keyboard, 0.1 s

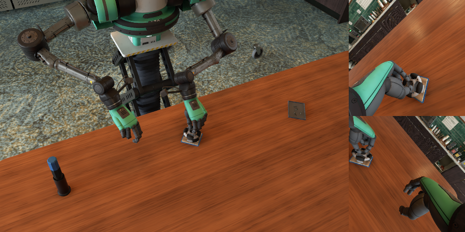R -151 927 833, 0 100 0, 73 0 -68, 40, tips 15 19 124, 24 74 125, 7 75 125, -10 40 66, -21 39 60. L 92 993 931, 2 100 0, -48 1 88, 4, tips 15 -33 124, 16 -60 125, 7 -44 74, -10 -40 66, -21 -39 60. Base. Camera 1810, 1 70 71, 100 -2 0

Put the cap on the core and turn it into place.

L> r10 z9 index 0 -1 0
